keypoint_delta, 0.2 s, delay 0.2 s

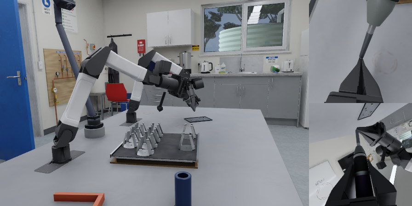R 143 162 1151, 74 25 62, -58 -22 78, 33. L 209 248 1235, 18 78 -60, -91 37 20, 1. Camera 344, 0 16 99, 100 3 0

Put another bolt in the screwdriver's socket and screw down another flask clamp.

R500500501495497506507501491 L501499500505499499497502501
